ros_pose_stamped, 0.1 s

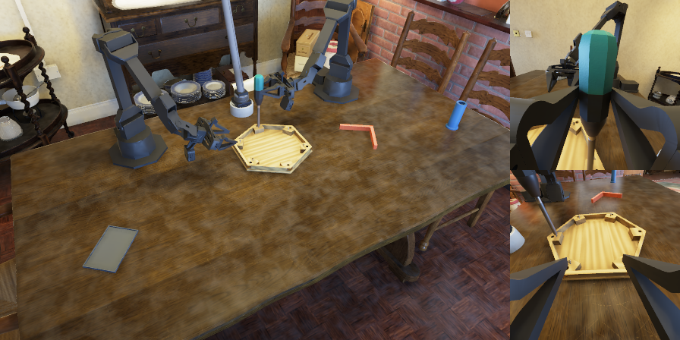R 286 -186 868, 5 87 -48, 100 -6 -1, 66. L 178 -6 951, -2 -100 0, -100 2 0, 34. Camera 1238 -594 1619, -66 35 -66, 47 88 0
right_pose: {position: {x: 0.2856, y: -0.1862, z: 0.8680}, orientation: {x: -0.629, y: -0.589, z: -0.366, w: 0.351}}
right_gripper: {position: 0.0660}
left_pose: {position: {x: 0.1778, y: -0.0065, z: 0.9515}, orientation: {x: 0.495, y: -0.504, z: 0.496, w: 0.505}}
left_gripper: {position: 0.0336}

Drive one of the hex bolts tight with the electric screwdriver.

right_gripper: {position: 0.0655}
left_pose: {position: {x: 0.1773, y: -0.0056, z: 0.9509}, orientation: {x: 0.495, y: -0.504, z: 0.496, w: 0.505}}
left_gripper: {position: 0.0236}
